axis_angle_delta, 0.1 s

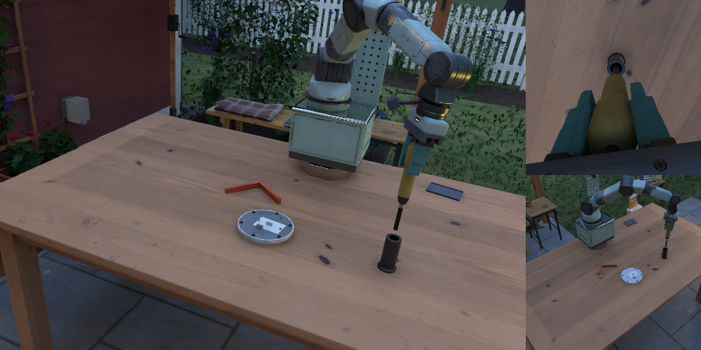R 507 295 291, 7 -12 -99, -87 -50 0, 35. Camera 1514 310 696, -84 -31 -44, -38 92 8

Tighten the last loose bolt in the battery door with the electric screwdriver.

position: -0.1 -2.3 3.2; rotation: 0.00 0.00 -1.00 2.0; gripper: 0.0
